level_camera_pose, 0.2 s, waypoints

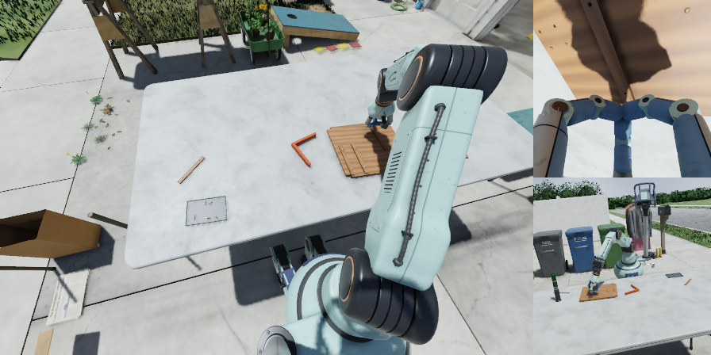R 493 597 595, 32 94 14, -78 18 60, 0, tips 0 -8 132, 7 4 133, -6 5 132. Base. Head -14 62. Camera 650, 0 88 47, 100 0 0
R623649399532594514422518560000t500500500i500500500m500500500 B500500500 E500500

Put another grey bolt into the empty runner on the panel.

R625651400533593514422518560000t500503498i494497494m502498499 E499499
